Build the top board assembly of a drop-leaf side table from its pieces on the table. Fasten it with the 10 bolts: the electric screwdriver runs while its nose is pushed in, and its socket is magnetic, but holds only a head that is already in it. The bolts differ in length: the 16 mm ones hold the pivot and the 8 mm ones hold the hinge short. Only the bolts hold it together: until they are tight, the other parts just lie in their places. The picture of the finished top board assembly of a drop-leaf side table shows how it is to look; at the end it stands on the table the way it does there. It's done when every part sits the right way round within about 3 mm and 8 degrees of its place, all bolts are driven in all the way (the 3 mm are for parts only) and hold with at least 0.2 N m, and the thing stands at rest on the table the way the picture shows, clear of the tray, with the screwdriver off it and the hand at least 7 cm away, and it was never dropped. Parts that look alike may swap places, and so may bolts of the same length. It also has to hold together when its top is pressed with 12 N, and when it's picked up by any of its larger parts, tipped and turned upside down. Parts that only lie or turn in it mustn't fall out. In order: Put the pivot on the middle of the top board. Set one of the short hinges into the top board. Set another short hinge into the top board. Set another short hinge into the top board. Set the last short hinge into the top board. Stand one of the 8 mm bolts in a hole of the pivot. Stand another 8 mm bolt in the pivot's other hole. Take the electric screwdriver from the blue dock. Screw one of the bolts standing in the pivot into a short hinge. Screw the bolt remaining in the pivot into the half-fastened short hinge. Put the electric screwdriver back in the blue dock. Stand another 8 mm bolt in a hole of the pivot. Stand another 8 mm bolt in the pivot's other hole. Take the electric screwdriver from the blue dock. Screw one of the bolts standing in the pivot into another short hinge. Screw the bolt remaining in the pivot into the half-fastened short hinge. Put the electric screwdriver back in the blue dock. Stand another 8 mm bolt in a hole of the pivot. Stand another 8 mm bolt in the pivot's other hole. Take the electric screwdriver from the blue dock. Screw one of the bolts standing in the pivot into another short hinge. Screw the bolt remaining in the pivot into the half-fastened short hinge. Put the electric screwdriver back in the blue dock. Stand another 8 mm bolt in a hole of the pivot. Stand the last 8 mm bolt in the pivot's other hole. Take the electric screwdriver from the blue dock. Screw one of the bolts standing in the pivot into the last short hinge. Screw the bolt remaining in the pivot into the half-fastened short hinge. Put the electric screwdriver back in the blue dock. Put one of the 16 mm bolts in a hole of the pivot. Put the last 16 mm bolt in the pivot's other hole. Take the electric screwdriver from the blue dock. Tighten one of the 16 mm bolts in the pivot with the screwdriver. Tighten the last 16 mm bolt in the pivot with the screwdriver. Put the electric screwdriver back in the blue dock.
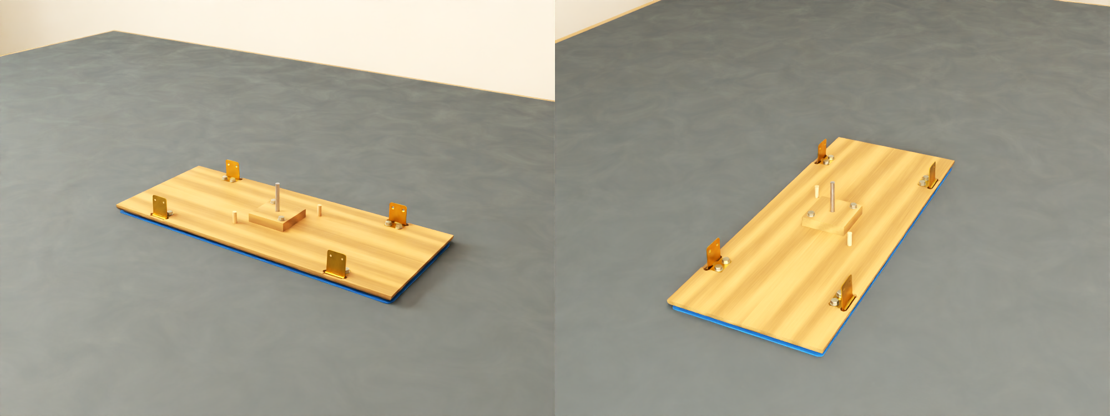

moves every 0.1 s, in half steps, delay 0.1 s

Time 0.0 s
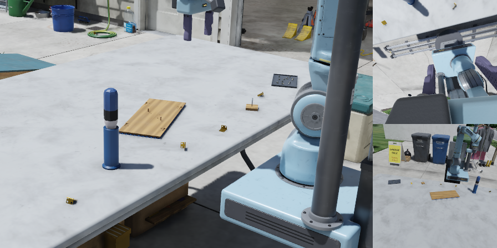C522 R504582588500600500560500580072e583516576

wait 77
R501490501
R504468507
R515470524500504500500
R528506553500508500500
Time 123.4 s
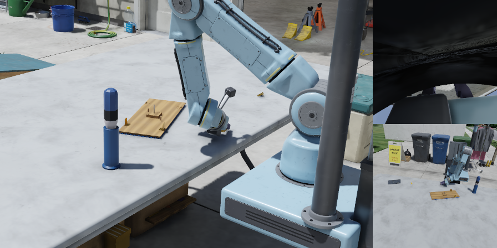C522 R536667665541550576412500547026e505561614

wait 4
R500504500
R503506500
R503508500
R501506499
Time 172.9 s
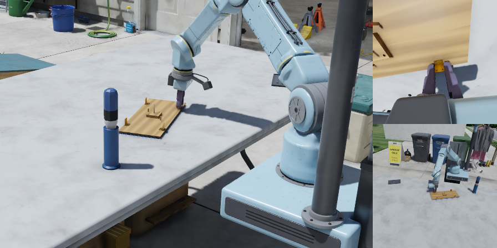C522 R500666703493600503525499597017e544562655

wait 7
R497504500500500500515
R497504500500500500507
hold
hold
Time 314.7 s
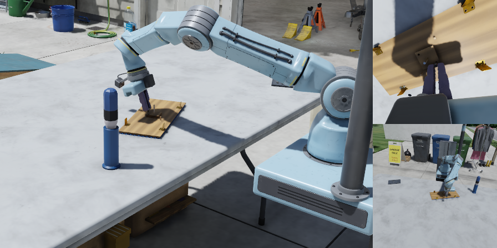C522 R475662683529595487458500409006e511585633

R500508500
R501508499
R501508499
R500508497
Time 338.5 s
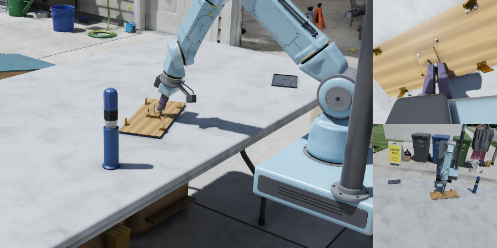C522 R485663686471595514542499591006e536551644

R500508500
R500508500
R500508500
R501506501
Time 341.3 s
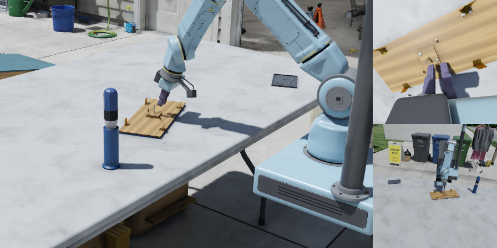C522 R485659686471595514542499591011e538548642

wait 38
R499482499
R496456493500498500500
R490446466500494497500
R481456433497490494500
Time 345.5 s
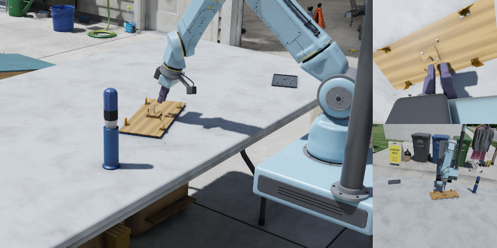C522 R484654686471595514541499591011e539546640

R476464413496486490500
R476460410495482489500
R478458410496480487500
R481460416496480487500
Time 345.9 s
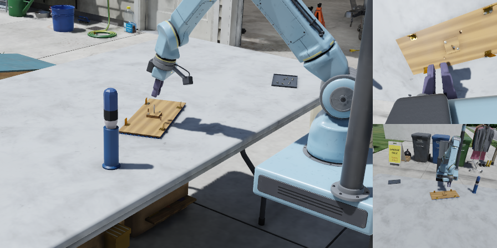C522 R480645669476597508532499595011e539541626

R478460416496478487500
R476458416498476486500
R477458417498476486500e500496453
R481456419496476484539
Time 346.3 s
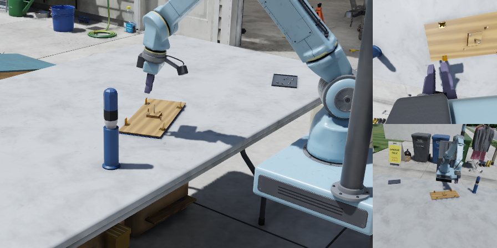C522 R476636650485599503516499599011e541538615

R482458420499476484500
R480458423499476484500
R477456420499476484500
R477456420499476484500
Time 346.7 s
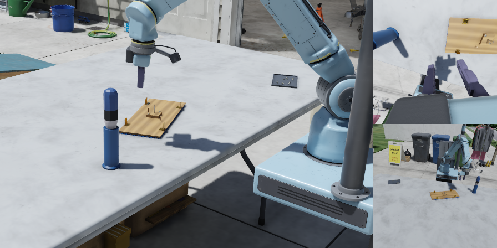C522 R472626632496600501497499600047e541538607

R478456416502478484500
R478456413503478486500
R478456416502480487500
R480460423500482489500
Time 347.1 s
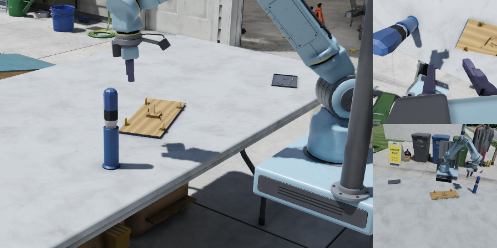C522 R467615612508600503478499598050e539540598

R481466427502484490500
R482472432503486492500
R485484440502490493500
R487498454500492494500
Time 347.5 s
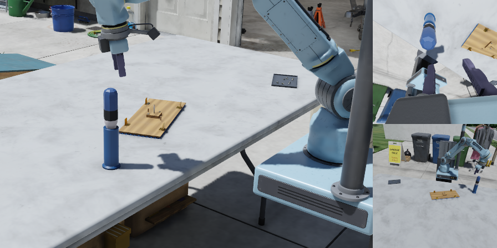C522 R463608596515599506467499594050e535545592

R492512471
R495524491e493510487
R499520501500500500500
R499510501
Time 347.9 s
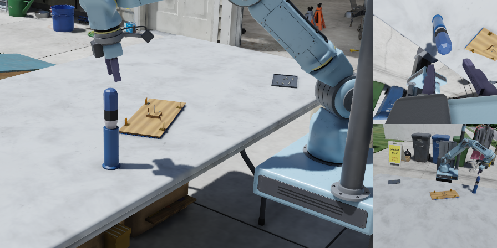C522 R461610591517598507465500594050e533547590

hold
hold
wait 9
R500502500
R493516501
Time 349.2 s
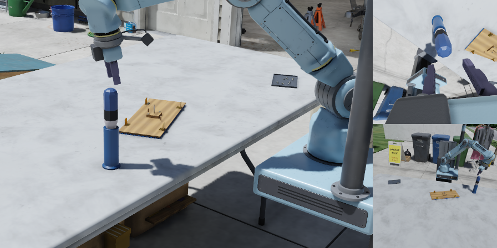C522 R461611591517598507465499594050e533547590

R489536503
R489550503500502500500
R496556498
R499550499
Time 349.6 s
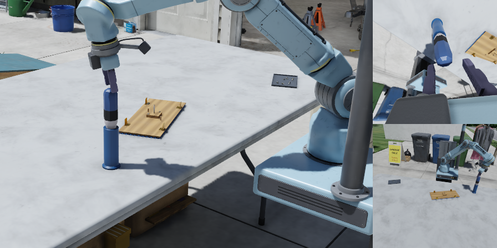C522 R459620592517598507465499594050e530551589

R500544500
R501534501
R503526500
R501514499
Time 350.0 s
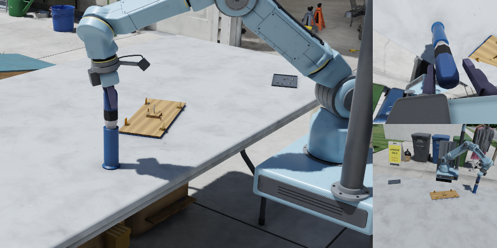C522 R459628592517598507465499594050e528553589

R500504500
hold
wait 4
R500500500500500500460
R498502504500500500460
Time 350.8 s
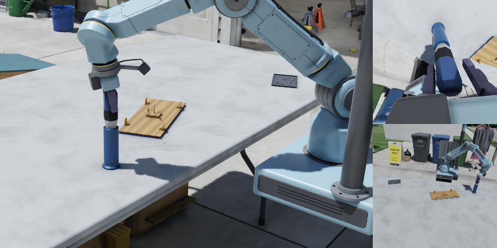C522 R459630592517598507465499594050e528553589

R497502506500500500460
R498500504500500500463
R500500500
hold
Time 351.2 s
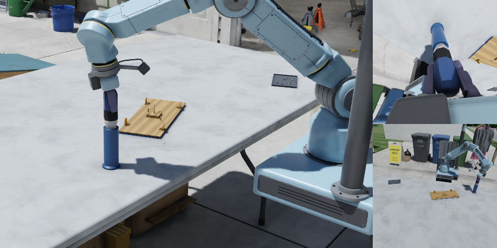C522 R459630592517598507465499594033e528553589

hold
hold
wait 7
R500486500
R499462501
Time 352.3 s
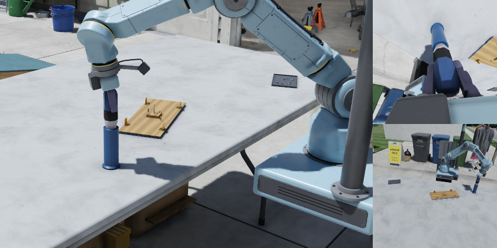C522 R459629592517598507465500594033e528553589

R500432503
R501410501
R503400503
R501396504
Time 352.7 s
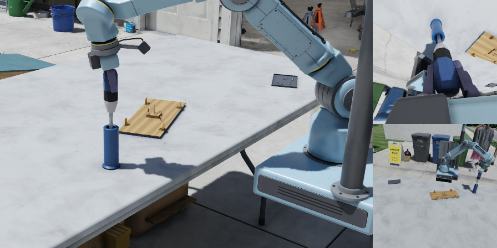C522 R459614593517598507465499594033e531550590

R504412516500496500500
R509438536500488500500
R514466561500480500500
R517494583500476500500e518478530
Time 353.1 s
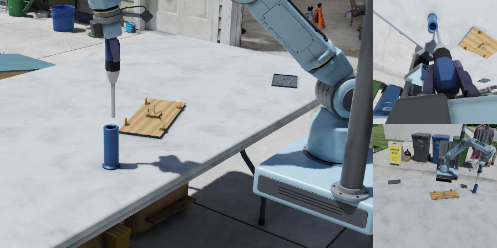C522 R461598598516598508460499592033e533546594

R521512593500474500500
R523520591500474500500
R524520590501472501500
R523522586503470500500
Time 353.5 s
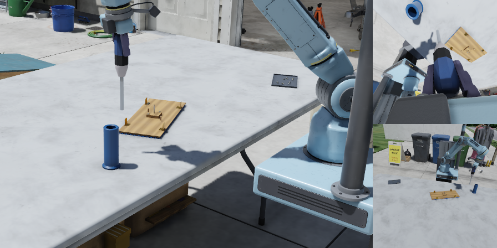C522 R465601618515598510443500582033e537541602

R523520588501468499500
R523518591500468500500
R521516593500468500500
R522514587501468501500
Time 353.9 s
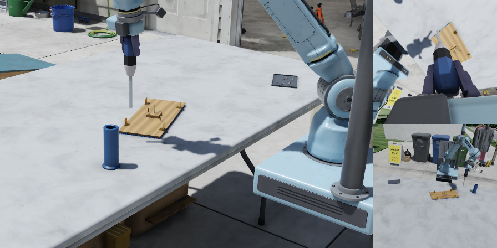C522 R470606638512598514424500566033e541538610

R519516584501470501500
R524516587500470500500
R524518590500472500500
R520518588500474500500e505504537
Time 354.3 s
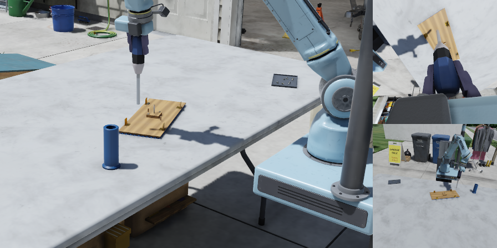C522 R474610657509598516411500546033e543537620

R517518583501476501500
R516518575501480501500
R517514564500486500500
R514510556500488500500
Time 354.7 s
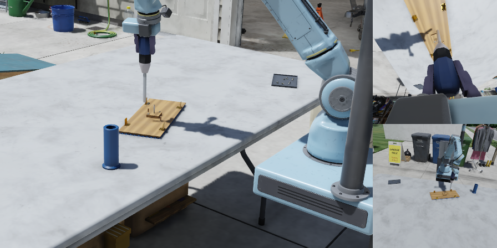C522 R478614674506598518405500531033e544538628

R509512538500490500500
R508516523
R504516510500498500500
hold
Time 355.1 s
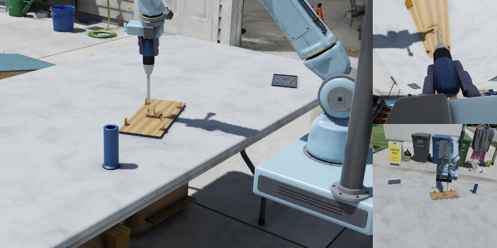C522 R480618682505598518403500526033e543540633

R501500499
hold
hold
hold
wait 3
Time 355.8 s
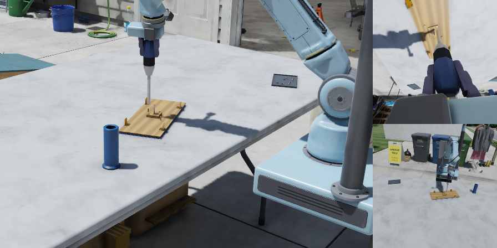C522 R480618682505598518403500525033e543540634

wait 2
R500502500
R500506500
R500510500
R500512500
R500512500
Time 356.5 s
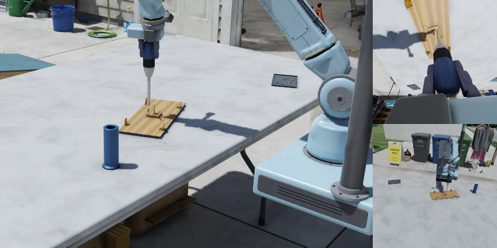C522 R480620682505598518403500525033e543541634

R500510497
R500510497
R500512500
R500512500
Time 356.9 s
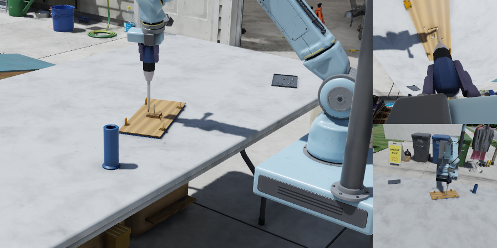C522 R480623681505598518403500525033e542541634

R500510500
R500510500
R500512500
R501512499
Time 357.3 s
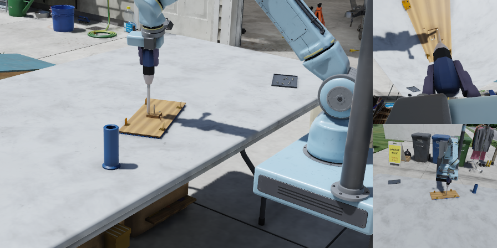C522 R480626682505598518403500525033e541542634

R500498500
hold
hold
hold
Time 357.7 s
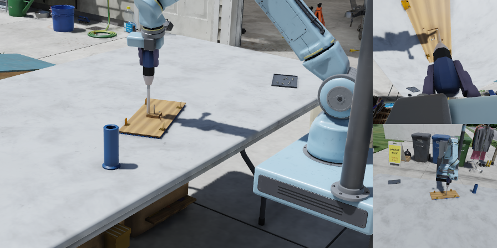C522 R480626682505598518403500525033e541542635

hold
hold
hold
hold
R501498499
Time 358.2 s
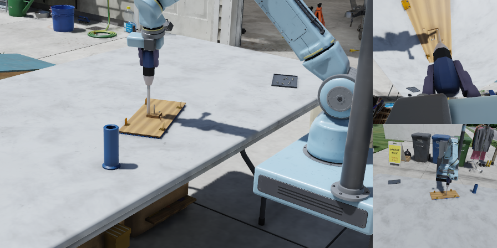C522 R480626682505598518403500525033e541542635

hold
R500500497
hold
hold
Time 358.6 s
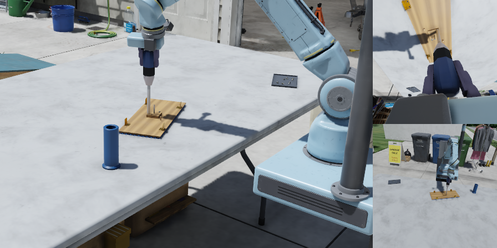C522 R480626681505598518403500525033e541542634

hold
hold
hold
hold
hold
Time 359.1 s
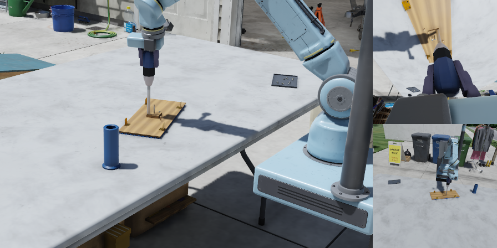C522 R480626681505598518403500525033e541542634

Re507498513
hold
R501502501
R500504500
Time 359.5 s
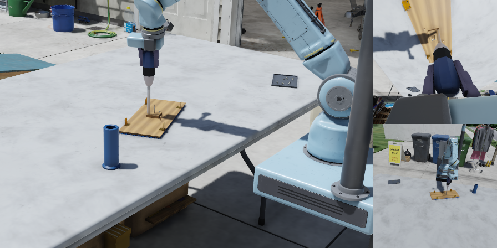C522 R480626681505598518403500525033e542542636

R500506500
R500508500
hold
R500498500
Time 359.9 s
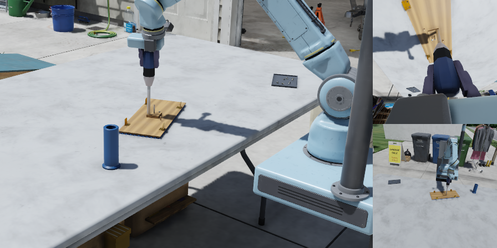C522 R480627681505598518403500525033e542542636

hold
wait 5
R500496500
R500492500
R500488500
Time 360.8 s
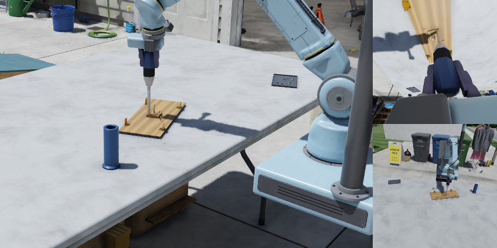C522 R480626681505598518403500525033e542542636

R500486500
R500486500
R500486500
R500490500
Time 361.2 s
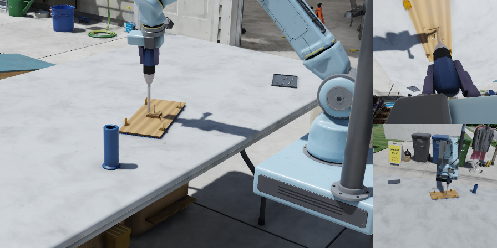C522 R480624681505598518403500525033e543541636

hold
hold
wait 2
Re507498510
hold
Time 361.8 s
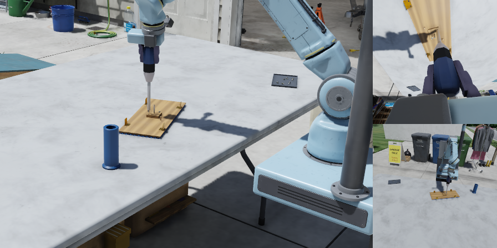C522 R480623682505598518403500525033e543541636

R500496500
hold
hold
R500492500
